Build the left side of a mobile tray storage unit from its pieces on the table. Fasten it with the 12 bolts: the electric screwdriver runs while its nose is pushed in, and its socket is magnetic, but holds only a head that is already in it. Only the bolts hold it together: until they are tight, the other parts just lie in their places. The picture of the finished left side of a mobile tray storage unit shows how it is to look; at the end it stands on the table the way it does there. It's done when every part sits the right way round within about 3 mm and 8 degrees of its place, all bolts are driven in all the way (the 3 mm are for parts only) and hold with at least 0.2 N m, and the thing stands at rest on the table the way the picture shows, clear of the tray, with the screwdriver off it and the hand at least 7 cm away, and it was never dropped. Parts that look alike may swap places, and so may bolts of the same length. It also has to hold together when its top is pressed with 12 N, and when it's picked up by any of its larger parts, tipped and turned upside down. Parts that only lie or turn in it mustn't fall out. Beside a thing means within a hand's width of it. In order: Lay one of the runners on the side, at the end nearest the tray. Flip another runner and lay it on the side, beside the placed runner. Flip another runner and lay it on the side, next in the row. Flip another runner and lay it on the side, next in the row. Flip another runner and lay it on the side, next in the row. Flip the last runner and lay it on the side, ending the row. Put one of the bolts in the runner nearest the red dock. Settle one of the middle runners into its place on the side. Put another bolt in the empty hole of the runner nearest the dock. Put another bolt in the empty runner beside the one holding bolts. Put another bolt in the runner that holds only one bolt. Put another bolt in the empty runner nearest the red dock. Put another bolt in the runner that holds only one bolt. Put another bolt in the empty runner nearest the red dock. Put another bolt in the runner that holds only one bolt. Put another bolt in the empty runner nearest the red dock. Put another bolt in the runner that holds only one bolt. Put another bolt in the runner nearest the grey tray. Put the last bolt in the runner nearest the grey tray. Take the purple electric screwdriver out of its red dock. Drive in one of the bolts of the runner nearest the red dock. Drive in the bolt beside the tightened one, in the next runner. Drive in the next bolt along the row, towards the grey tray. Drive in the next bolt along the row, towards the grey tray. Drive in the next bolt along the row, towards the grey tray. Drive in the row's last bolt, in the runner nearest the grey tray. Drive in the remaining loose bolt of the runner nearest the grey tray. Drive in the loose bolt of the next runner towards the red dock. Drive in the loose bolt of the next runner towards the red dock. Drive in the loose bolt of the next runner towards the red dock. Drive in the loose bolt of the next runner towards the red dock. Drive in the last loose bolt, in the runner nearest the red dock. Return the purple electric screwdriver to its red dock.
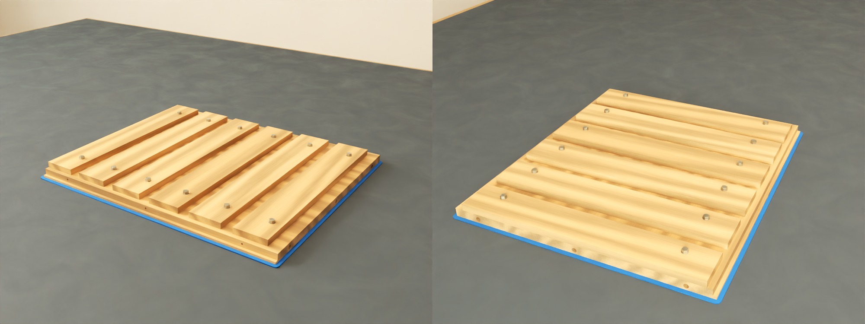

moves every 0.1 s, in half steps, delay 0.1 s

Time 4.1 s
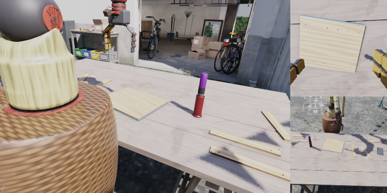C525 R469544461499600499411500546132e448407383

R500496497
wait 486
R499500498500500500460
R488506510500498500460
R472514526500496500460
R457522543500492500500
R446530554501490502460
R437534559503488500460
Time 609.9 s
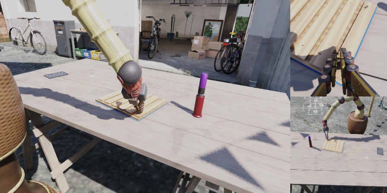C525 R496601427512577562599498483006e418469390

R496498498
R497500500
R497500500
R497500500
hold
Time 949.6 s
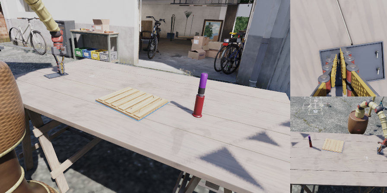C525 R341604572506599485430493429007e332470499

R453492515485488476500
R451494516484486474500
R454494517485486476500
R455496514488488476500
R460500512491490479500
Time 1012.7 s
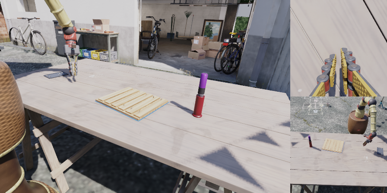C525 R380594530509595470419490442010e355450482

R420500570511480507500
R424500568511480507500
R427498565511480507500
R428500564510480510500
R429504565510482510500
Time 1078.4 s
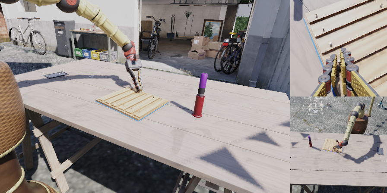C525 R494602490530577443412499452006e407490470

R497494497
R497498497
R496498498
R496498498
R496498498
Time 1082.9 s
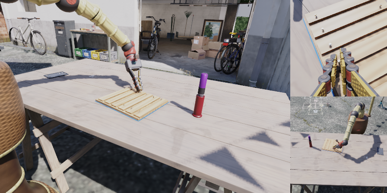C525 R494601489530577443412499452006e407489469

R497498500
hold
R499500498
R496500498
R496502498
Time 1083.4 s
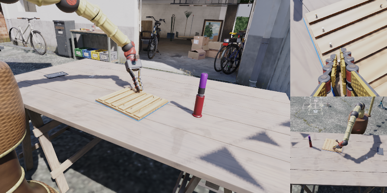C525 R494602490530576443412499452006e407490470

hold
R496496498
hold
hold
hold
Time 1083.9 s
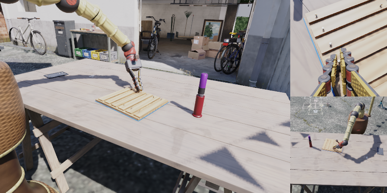C525 R494602490530576443412499452006e407490470

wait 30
R497492497
R497490497
hold
R497494497
R497496497
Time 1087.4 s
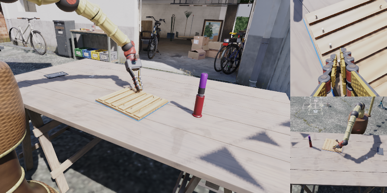C525 R494601489530577443412499452006e407489469

R497498497
R497500500
R497500500
hold
R496498498
R496500498
hold
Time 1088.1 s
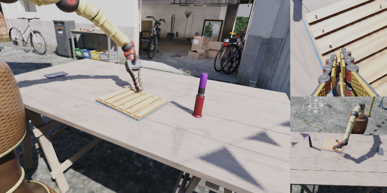C525 R494602489530576443412500452006e407489470

R496504498
R496496498
hold
hold
hold
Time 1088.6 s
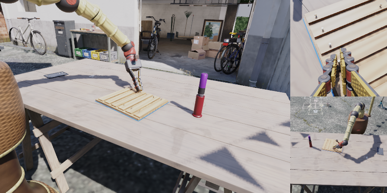C525 R494602489530576443412499452006e407489470

hold
hold
hold
hold
hold
hold
R499496498
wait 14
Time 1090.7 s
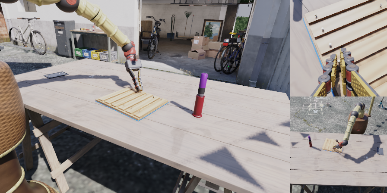C525 R494602489530577443412499452006e407489469

hold
hold
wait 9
R496494498
R496492498
hold
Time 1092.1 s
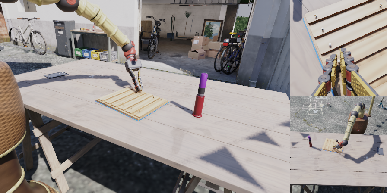C525 R494602489530577443412499452006e407489469

R497496500
hold
R497498500
R497498500
R494498499
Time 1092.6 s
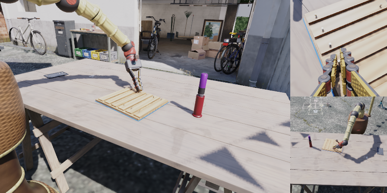C525 R494602489530577443412499452006e407489470

R496498498
R497498500
R499498498
R499498498
R497500497
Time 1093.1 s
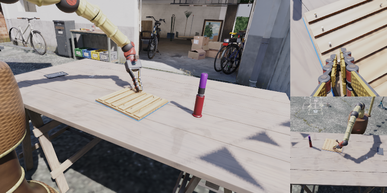C525 R494602490530577443412499452006e407490470

hold
hold
hold
hold
hold
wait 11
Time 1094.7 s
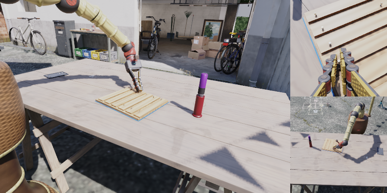C525 R494602489530577443412499452006e407490470

hold
hold
hold
hold
hold
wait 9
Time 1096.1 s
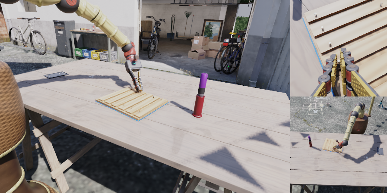C525 R494602489530577443412499452006e407490470

hold
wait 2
R497500497500500500514
R497500497500500500504
hold
hold
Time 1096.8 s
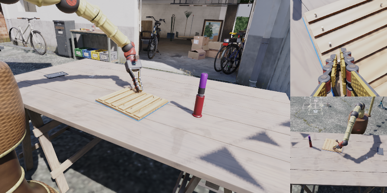C525 R494602489530577443412499452007e408490470

hold
hold
hold
hold
hold
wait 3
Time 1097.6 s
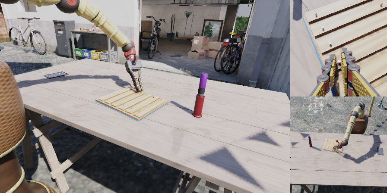C525 R494602490530577443412499452010e408490470

hold
hold
hold
hold
hold
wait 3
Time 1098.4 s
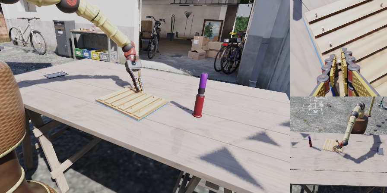C525 R494602490530577443412499452010e408490470

hold
hold
hold
hold
hold
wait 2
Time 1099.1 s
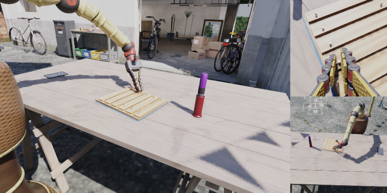C525 R494602490530577443412499452010e408490470

hold
hold
hold
hold
hold
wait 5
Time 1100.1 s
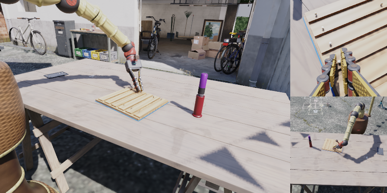C525 R494602490530577443412499452010e408490470

hold
hold
hold
hold
hold
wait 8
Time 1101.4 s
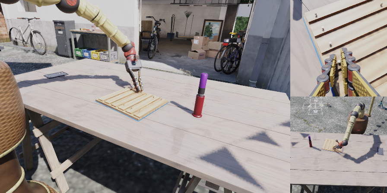C525 R494602490530577443412499452010e408490470

hold
hold
hold
hold
hold
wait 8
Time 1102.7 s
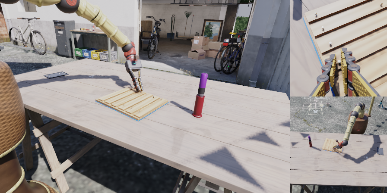C525 R494602490530577443412499452010e408490470

hold
hold
hold
hold
hold
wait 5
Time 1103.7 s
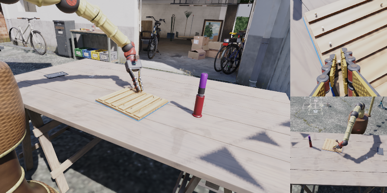C525 R494602490530577443412499452010e408490470

hold
hold
hold
hold
hold
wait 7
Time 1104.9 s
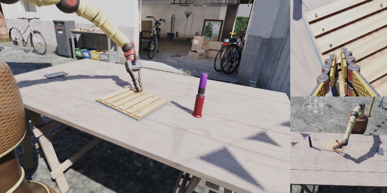C525 R494602490530577443412499452010e408490470

hold
hold
hold
hold
hold
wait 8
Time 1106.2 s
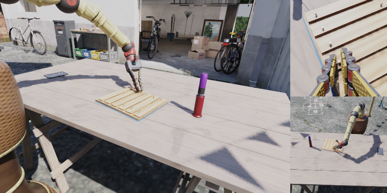C525 R494602490530577443412499452010e408490470

hold
hold
hold
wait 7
R495494497
R492482496
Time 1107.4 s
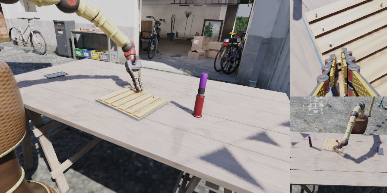C525 R494602490530577443412499452010e408490470

R480468504
R458456521
R437456536501508502500
R425466544504522502500
R419480546505534503500
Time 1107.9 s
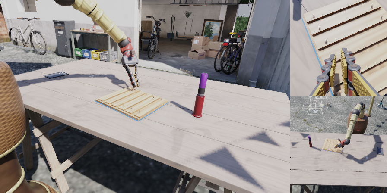C525 R486595493529577443411499454010e403482472

R420488550507544505500
R421492552509552505500
R419496553511554504500
R414498550510554502500
R409498546510554502500
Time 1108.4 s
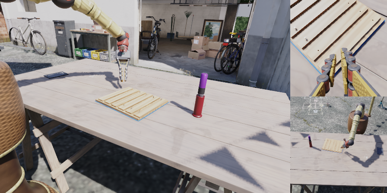C525 R468593506507581442401499486010e400486478

R406498546511554501500
R406500546513552500500
R407502548512552498500
R409502546510554500500
R410500548512554498500
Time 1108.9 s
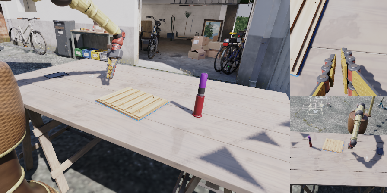C525 R442594520481587454407499537010e396482480

R410498548510554497500
R408496549509554495500
R406498549509554495500
R407498550511552494500
R408496549509552492500
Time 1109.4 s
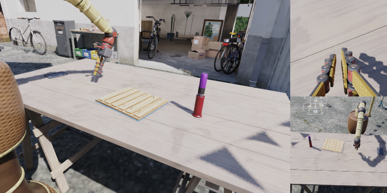C525 R418595533467591474435498576010e388472480

R410496548508554494500
R409496546508554494500
R407496545506552492500
R407494545505552491500
R409494546505552491500
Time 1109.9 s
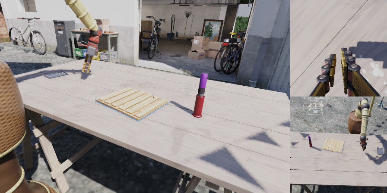C525 R397595545467594494471496596010e376460480

R410494548502552490500
R410494548502552490500
R410498548502550490500
R410498548501550492500
R411498547498550491500
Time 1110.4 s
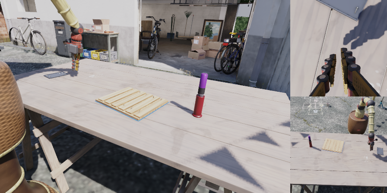C525 R370594559479597510522494597010e358452483

R410496548498550491500
R409500546498550491500
R409506546498546491500
R410512548498540494500
R419522543499530496500
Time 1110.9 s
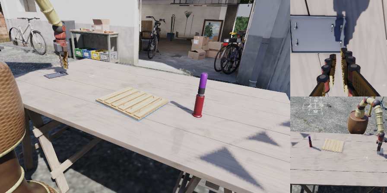C525 R346596573493599514562493578010e340453489

R437530536500516497500
R458534524500506500500
R479530512
R493522504
hold
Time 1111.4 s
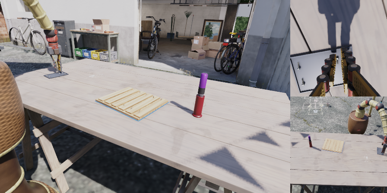C525 R331604582498599513572493569010e330463496

R500498497
hold
hold
hold
hold
hold
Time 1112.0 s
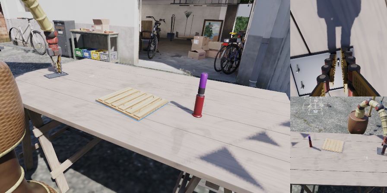C525 R331606582497599513572493569010e330464496

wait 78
R502496496
R502498493
R504500492
R502502493
R501500494
R501500494
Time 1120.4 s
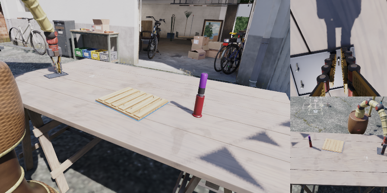C525 R331606581497599514572493569010e330464496

R500500497
R500500497
R500500497
R500500497
hold
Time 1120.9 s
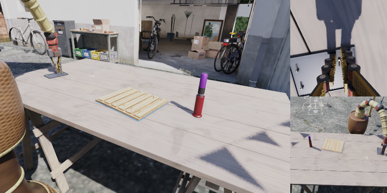C525 R331608581497599513572493569010e330465496

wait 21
R500498497
hold
hold
hold
hold
hold
hold
hold
hold
hold
hold
hold
hold
hold
hold
hold
hold
hold
hold
hold
R500500497
hold
R500502497
hold
hold
hold
hold
hold
hold
hold
hold
hold
hold
hold
hold
hold
hold
hold
hold
hold
R500502497500500500497
hold
hold
hold
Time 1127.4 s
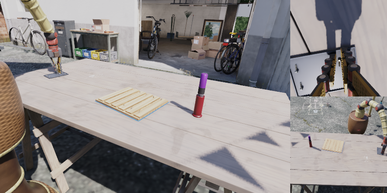C525 R331608581497599513572492569010e330465497

hold
hold
hold
R502494496501500502500
R503482495
R508476488505498506500
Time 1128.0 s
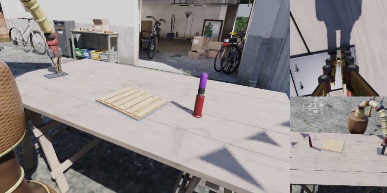C525 R331608581497599514572493569007e330465497

R516476479509496514500
R529484469514494520500
R536490465517494524500
R539492463517494524500
R541492464516494526500
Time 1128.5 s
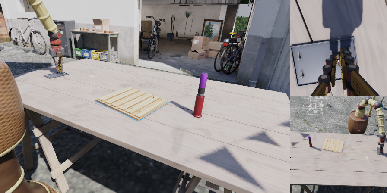C525 R336604575484596522570495571007e338458491

R539492466516494526500
R536496468516494523500
R525502477511494517500
R514510486506496511500
hold
